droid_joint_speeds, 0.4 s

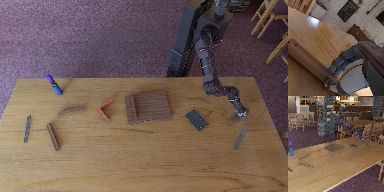R joints 66 41 -114 100 -2 -67 116, 533 -173 21, 31 -6 -95, 93 -19 32, 13, tips 13 25 104, 20 51 105, 5 52 106, -8 35 51, -18 34 46. Torso joints 677. Base. Camera 408 -1072 1180, -35 39 -85, 72 69 2

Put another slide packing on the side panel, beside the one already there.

[0.23, 0.00, 0.03, -0.13, 0.81, 0.36, -0.46, 1.00, 0.000, 0.000, 0.000, 0.000, 0.000, 0.000, 0.000, 0.000, 0.000, 0.000, 0.000, 0.000, 0.000, 0.000, 0.000, 0.000, 0.000, 0.000, 0.000]
